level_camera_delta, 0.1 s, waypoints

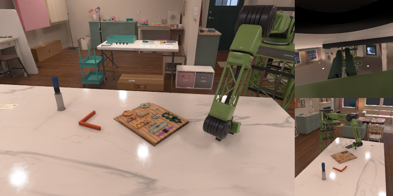R 455 572 825, 65 40 64, -74 13 66, 10. Base. Camera 593, 0 45 89, 100 0 0

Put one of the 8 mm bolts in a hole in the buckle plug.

R508508508499501501500 B500500500
